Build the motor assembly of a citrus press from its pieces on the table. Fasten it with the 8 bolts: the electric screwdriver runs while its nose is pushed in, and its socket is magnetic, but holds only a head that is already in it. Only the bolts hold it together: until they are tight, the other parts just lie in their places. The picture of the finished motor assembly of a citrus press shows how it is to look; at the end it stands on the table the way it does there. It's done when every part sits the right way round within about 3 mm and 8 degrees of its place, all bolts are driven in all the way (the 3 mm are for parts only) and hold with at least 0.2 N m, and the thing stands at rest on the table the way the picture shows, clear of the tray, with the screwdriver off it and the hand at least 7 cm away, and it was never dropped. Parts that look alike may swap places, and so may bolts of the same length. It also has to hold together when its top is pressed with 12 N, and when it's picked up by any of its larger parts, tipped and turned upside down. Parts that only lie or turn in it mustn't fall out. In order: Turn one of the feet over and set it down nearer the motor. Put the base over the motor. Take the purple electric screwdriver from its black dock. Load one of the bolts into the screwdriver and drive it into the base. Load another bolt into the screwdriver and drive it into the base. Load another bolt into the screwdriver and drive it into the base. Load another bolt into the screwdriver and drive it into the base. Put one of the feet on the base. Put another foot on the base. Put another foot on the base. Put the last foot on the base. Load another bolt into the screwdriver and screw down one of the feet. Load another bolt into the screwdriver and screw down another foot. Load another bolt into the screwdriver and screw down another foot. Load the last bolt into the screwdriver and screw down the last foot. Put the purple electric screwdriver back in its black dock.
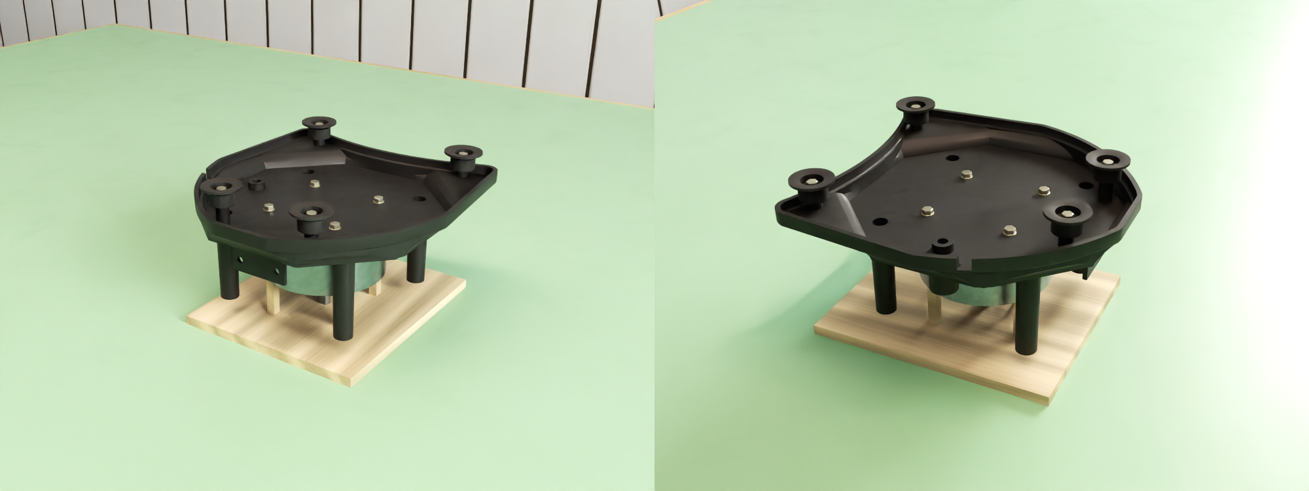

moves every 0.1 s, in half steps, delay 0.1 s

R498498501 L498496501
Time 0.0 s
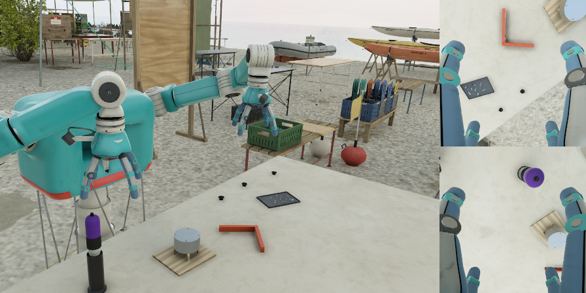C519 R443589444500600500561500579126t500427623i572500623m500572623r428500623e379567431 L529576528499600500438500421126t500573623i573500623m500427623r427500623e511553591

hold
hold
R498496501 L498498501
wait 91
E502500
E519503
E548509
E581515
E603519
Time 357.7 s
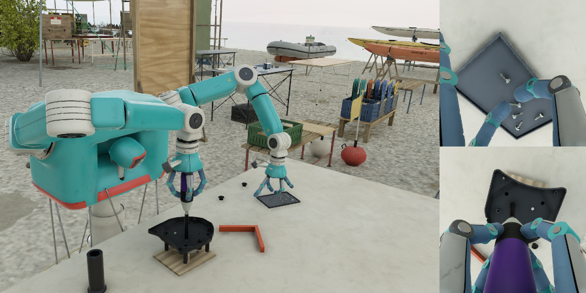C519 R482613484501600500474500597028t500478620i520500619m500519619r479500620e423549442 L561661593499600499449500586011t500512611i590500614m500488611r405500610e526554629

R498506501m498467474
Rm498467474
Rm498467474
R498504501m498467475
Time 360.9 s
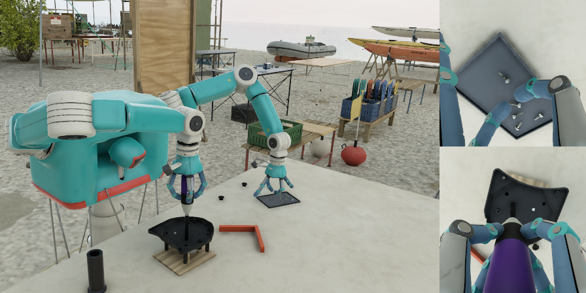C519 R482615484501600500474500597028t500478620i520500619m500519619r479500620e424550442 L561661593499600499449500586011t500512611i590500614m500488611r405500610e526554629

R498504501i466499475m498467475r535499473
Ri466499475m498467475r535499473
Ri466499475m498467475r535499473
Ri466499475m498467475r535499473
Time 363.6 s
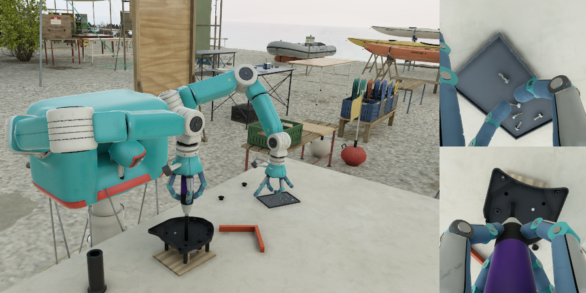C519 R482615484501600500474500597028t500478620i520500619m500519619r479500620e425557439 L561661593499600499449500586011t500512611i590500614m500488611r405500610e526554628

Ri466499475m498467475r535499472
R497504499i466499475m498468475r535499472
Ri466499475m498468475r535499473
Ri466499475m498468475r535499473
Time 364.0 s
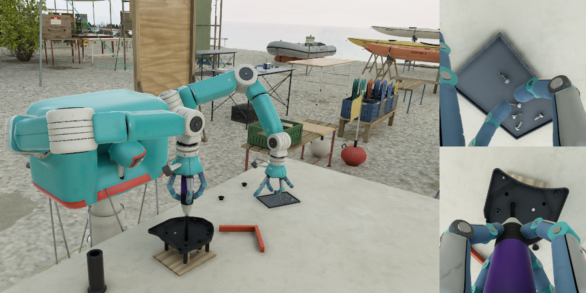C519 R482615484501600500474500597028t500478620i520500619m500519619r479500620e425557439 L561661593499600499449500586011t500512611i590500614m500488611r405500610e526554629

Ri466499476m498468476r535499473
Ri466499476m498468476r535499473
Ri466499476m498468476r535499473
Ri466499476m498468476r535499473
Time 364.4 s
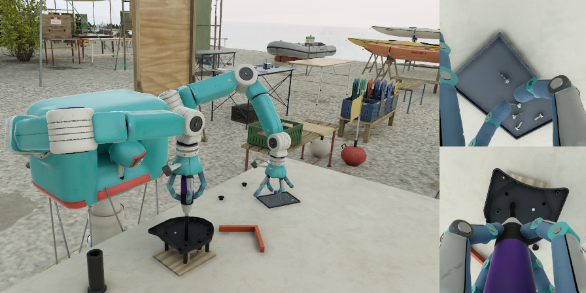C519 R482615485501600500474500597028t500478620i520500619m500519619r479500620e425557439 L561661593499600499449500586011t500512611i590500614m500488611r405500610e526554629

Ri466499476m498468476r535499473
Ri466499476m498468476r535499473
Ri466499476m498468476r535499473
Ri466499476m498468476r535499473
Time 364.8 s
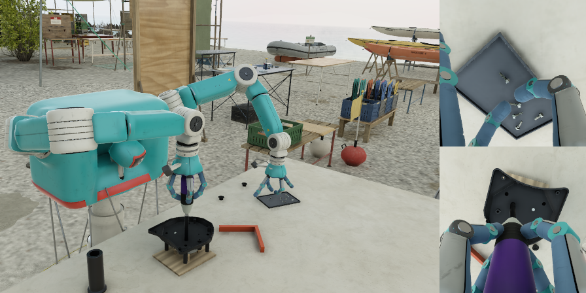C519 R482615485501600500474500597028t500478620i520500619m500519619r479500620e425557439 L561661593499600499449500586011t500512611i590500614m500488611r405500610e526554629

Ri466499476m498468476r535499473
Ri466499476m498468476r535499473
Ri466499476m498468476r535499473
Ri466499476m498468476r535499473
Ri466499476m498468476r535499473
Ri466499476m498468476r535499473
Ri466499476m498468476r535499473
Ri466499476m498468476r535499473
Ri466499476m498468476r535499473
Ri466499476m498468476r535499473
Ri466499476m497468476r535499473
Ri466499476m497468476r535499473
Ri466499476m497468476r535499473
Ri466499476m497468476r535499473
Ri466499476m497468476r535499473
Ri466499476m497468476r535499473
Ri466499476m497468476r535499473
Ri466499476m497468476r535499473
Ri466499476m497468476r535499473
Ri466499476m497468476r535499473
Ri466499476m497468476r535499473
Ri466499476m497468476r535499473
Ri466499476m497468476r535499473
Ri466499476m497468476r535499473
Ri466498476m497468476r535499473
Ri466498476m497468476r535499473
Ri466498476m497468476r535499473
Ri466498476m497468476r535499473
Ri466498476m497468476r535499473
Ri466498476m497468476r535499473
Ri466498476m497468476r535499473
Ri466498476m497468476r535499473
Ri466498476m497468476r535499473
Ri466498476m497468476r536498473
Ri466498476m497468476r536498473
Ri466498476m497468476r536498473
Ri466498476m497468476r536498472
Ri466498476m497468476r536498472
Ri466498476m497468476r535498472
Ri466498476m497468476r535498473
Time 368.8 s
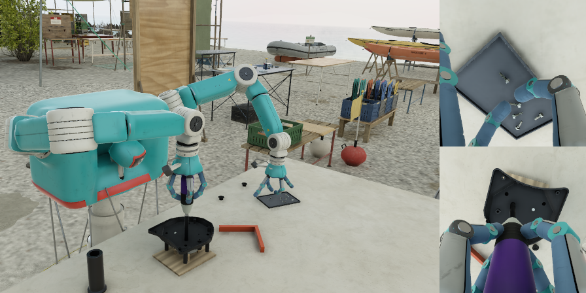C519 R482615485501600500474500597028t500478620i520500619m500519619r479500620e425557439 L561661593499600499449500586011t500512611i590500614m500488611r405500610e526554629

Ri466498476m497468476r535498473
Ri466498476m497468476r536498472
Ri466498476m497468476r536498472
Ri466498476m497468476r536498472
Ri466498476m497468476r536498472
Ri466498476m497468476r536498472
Ri466498476m497468476r536498472
Ri466498476m497468476r536498472
Ri466498476m497468476r536498472
Ri466498476m497468476r536498472
Ri466498476m497468476r536498472
Ri466498476m497468476r536498472
Ri466498476m497468476r536498472
Ri466498476m497468476r536498472
Ri466498476m497468476r536498472
Ri466498476m497468476r536498472 L497498499502502499500
Ri466498476m497468476r536498472 L491502497502508499500e499506504
Ri466498476m497468476r536498472 L486508494501518497500
Ri466498476m497468476r536498472 L481514493499528498500e502516508
Ri466498476m497468476r536498472 L482518491500530500500e504520507
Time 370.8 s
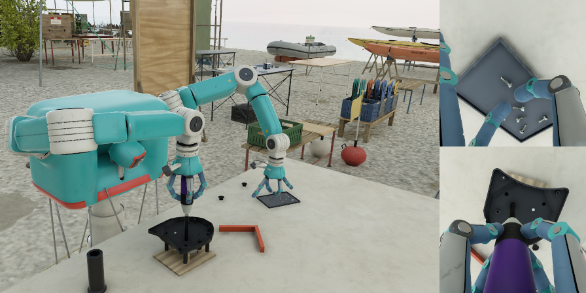C519 R482615485501600500474500597028t500478620i520500619m500519619r479500620e424557439 L559663592500600500457500590011t500512611i590500614m500488611r405500610e526556629

Ri466498476m497468476r536498472 L488522495500520500500
Ri466498476m497468476r536498472 L495520497500510500500e506518498
Rt500524485i466498476m497468476r536498472 L497512499
Ri466498476m497468476r536498472 L498506501
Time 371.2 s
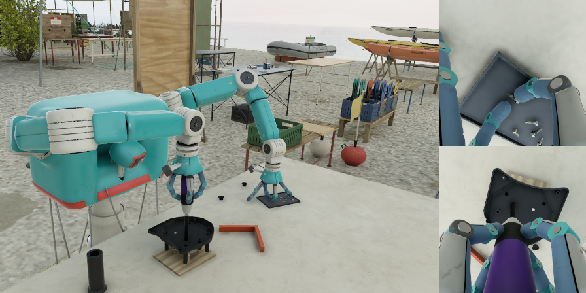C519 R482615484501600500474500597028t500478620i520500619m500519619r479500620e425558439 L557667591499600500470500595011t500512611i590500614m500488611r405500610e527560629

Ri466498476m497468476r536498472
Ri466498476m497468476r536498472 Lm500500501
Ri466498476m497468476r536498472 Lt500498501i506500495m500502501r498500498
Ri466498476m497468476r536498472 Lt500496501m500504501
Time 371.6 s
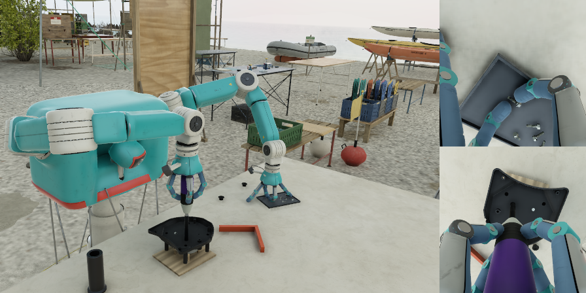C519 R482615485501600500474500597028t500478620i520500619m500519619r479500620e424557439 L557668591500600500470500595010t500512611i590500614m500488611r405500610e527560629

Ri466498476m497468476r536498472 Lt500496500m500504500
Ri466498476m497468476r536498472 Lt500495500m500505500
Ri466498476m497468476r536498472 Lt500496500m500505500
Ri466498476m497468476r536498472 Lt500496501
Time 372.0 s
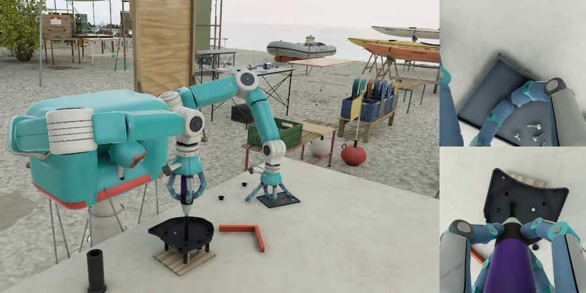C519 R482615485501600500474500597028t500478620i520500619m500519619r479500620e424557439 L557668591500600500470500595000t500506611i596500609m500494611r406500610e527560629

Ri466498476m497468476r536498472 Lt500500499m500501499
Ri467498476m497468476r536498472 Lt500498497i498500502m500504496r501500500
Ri467498476m497468476r536498472 Li496500504r503500502
Ri466498476m497468476r536498472 Lt500497499i494500505m500504498r504500503
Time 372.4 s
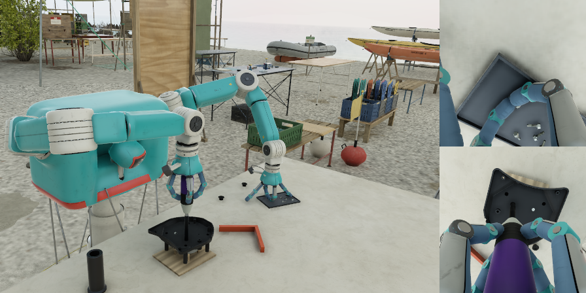C519 R482615485501600500474500597028t500478620i521500619m500519619r479500620e424557439 L557668591500600500470500595000t500506610i595500610m500494610r407500611e527560629

Ri466498476m497468476r536498472 L499500503500500500500i495500504r504500503
Ri467498476m497468476r536498472 Li496500503r504500503
Ri467498476m497468476r536498472 Li496500503e500506506
Ri467498476m497468476r536498472 L496492501i496500503m500505497
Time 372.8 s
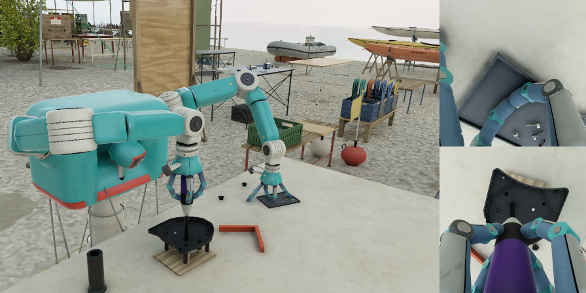C519 R482615484502600500474500597028t500478620i521500619m500519619r479500620e424557439 L557668591501600500470500595000t500505611i590500614m500494611r409500613e527560630

Ri467498476m497468476r536498472 L497480503r503500502
Ri466498476m497468476r536498472 L498472501e489500524
Ri466498476m497468476r536498472 L499468498
Ri467498476m497468476r536498472 L498478501e493502519
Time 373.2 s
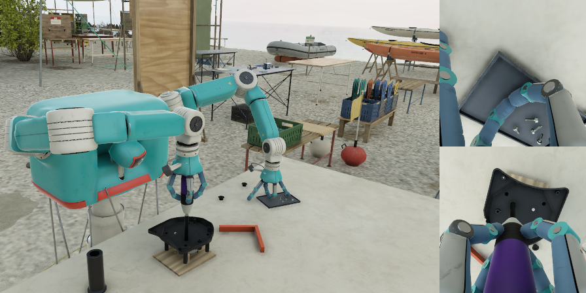C519 R482615485501600500474500597028t500478620i520500619m500519619r479500620e425558439 L557664591500600500470500595000t500505611i587500616m500494611r415500618e525560634

Ri467498476m497468476r536498472 L499488498
Ri467498476m497468476r536498472
Ri467498476m497468477r536498472
Ri467498476m497468477r536498472
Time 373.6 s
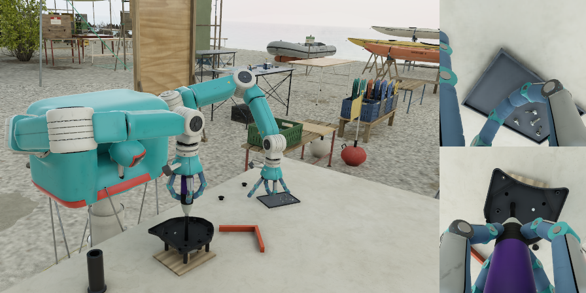C519 R482615485501600500474500597028t500478620i521500619m500519619r479500620e425557439 L557662591500600500470500595000t500505611i586500617m500494611r416500618e525560635

Ri467498476m497468476r536498472
Ri467498476m497468476r536498472
Ri467498476m497468476r536498472
Ri467498476m497468477r536498472
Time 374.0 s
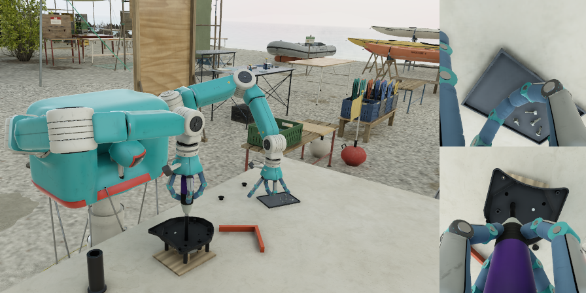C519 R482615485501600500474500597028t500478620i521500619m500519619r479500620e425557439 L556662591500600500470500595000t500505611i586500617m500494611r416500618e525560635

Ri467498476m497468477r536498472
Ri467498476m497468477r536498472
Ri467498476m497468476r536498472
Ri467498476m497468476r536498472
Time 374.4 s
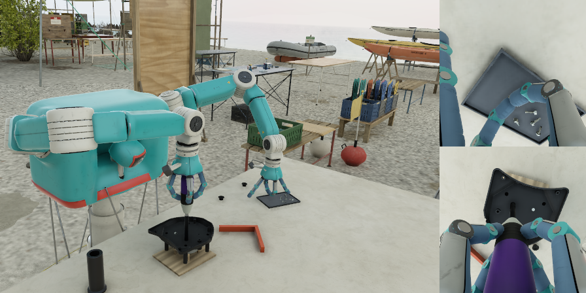C519 R482615485501600500474500597028t500478620i521500619m500519619r479500620e425557439 L556662591500600500470500595000t500505611i586500617m500494611r416500618e525560635

Ri467498476m497468477r536498472
Ri467498476m497468477r536498472
Ri467498476m497468477r536498472
Ri467498476m497468477r536498472
Ri467498476m497468477r536498472
Ri467498476m497468477r536498472
Ri467498476m497468477r536498472
Ri467498476m497468477r536498472
Ri467498476m497468477r536498472
Ri467498476m497468477r536498472
Ri467498476m497468477r536498472
Ri467498476m497468476r536498471
Ri467498476m497468476r536498471
Ri467498476m497468477r536498472
Ri467498476m497468477r536498472
R497502499i467498476m497468477r536498472 L498494501500502500500
R497496499i467498476m497468476r536498471 L495484497496512501500e492504515
R500486500i467498476m497468476r536498471 L491472490490526503500
R500480500i467498476m497468477r536498472 L484454482483546507500
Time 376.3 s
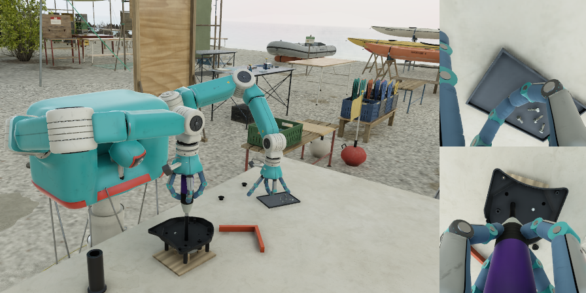C519 R482614484501600500474500597028t500478620i521500619m500519619r479500620e424557439 L556660590498600497479503598000t500505611i586500617m500494611r416500618e524560638

R501470504501498497500i466498476m498468477r536498472 L475442468478564509500
R502456508505494494500i466498476m498468477r536498472 L463450457470574505500
R504450511508490493500i466498475m498468476r536498471 L457464449465578501500
R509454514510486491500i466498475m498468476r536498471 L452476442463578497500
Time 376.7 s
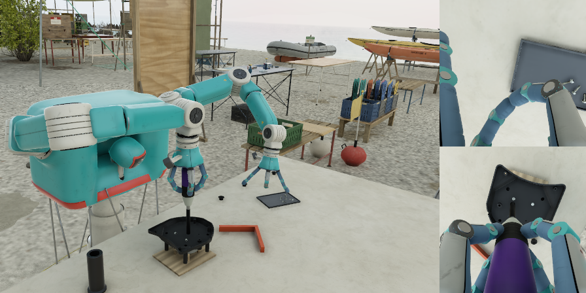C519 R483606486505600505469497595028t500478620i521500620m500519619r479500620e423554439 L547649579487596477536526590000t500505611i586500617m500494611r416500618e520559643

R514466517513482488500i466498475m498468476r536498471 L449482438463576495500
R520482523518474484500i466498475m498468476r536498471 L449484436461574495500
R524494528523468478500i466498475m498468476r536498471 L449484436458574494500
R524502530526466477500i466498475m498468476r536498471 L451486438457574490500
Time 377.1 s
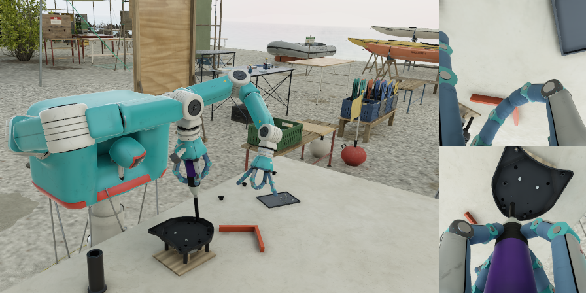C519 R487604491514597518452491587028t500478620i521500620m500519619r479500620e423558437 L538647566476589462573543554000t500505611i586500617m500494611r416500618e522562642

R524504530526466477500i466498475m498468476r536498471 L449486438456572487500
R525504532524468478500i466498475m498468476r536498471 L447486439452566479500
R525502534524468476500i466498475m498468476r536498471 L447484439446562475500
R525498534523470478500i466498475m498468476r536498471 L447484439444560474500
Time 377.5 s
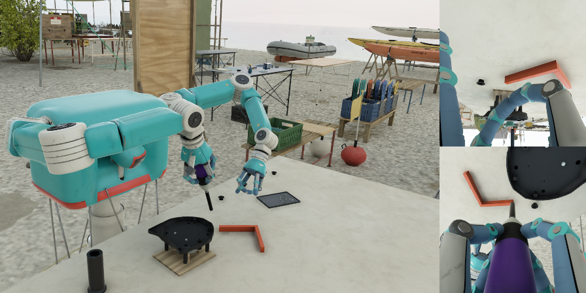C519 R493605498522589540431485570028t500478620i521500620m500519619r479500620e423568435 L526644553465577447592540496000t500505611i586500617m500494611r416500618e524566640

R526496536519474481500i466498475m498468476r536498471 L447486439444558474500
R529494539516478484500i466498475m498468476r536498471 L448486441445556473500
R529492539515482487500i466498475m498468476r536498471 L452486446450550476500
R520492531510488491500i466498475m498468476r536498471 L465488461463538482500
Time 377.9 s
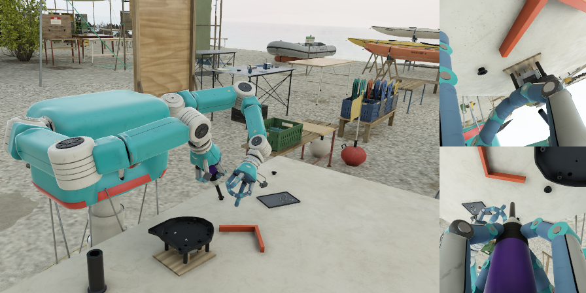C519 R500605506524580555418486555028t500478620i521500620m500519619r479500620e427575438 L515641539454562436585511449000t500505611i586500617m500494611r416500618e527575636

R513490523505494496500i466498475m498468476r536498471 L478492476476524489500
R510488518i466498475m498468476r536498471 L488494489487512493500
R507488517i466498475m498468476r536498471
Ri466498475m498468476r536498471
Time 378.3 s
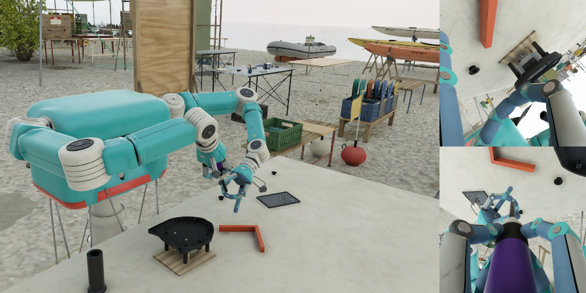C519 R502604510523578558416486553028t500478620i521500620m500519619r479500620e430575441 L513640536449557435579500438000t500505611i586500617m500494611r416500618e528578635

Ri466498475m498468476r536498471
Ri466498475m498468476r536498471
Ri466498475m498468476r536498471
Ri466498475m498468476r536498472
Ri466498475m498468476r536498472
Ri466498475m498468476r536498472
Ri466498475m498468476r536498472
Ri466498475m498468476r536498472
Ri466498475m498468476r536498472
Ri466498475m498468476r536498472
Ri466498475m498468476r536498472
Ri466498475m498468476r536498472
Ri466498475m498468476r536498472
Ri466498475m498468476r536498472
Ri466498475m498468476r536498472
Ri466498475m498468476r536498472
Ri466498475m498468476r536498472
Ri466498475m498468476r536498472
Ri466498475m498468476r536498472
Ri466498475m498468476r536498472
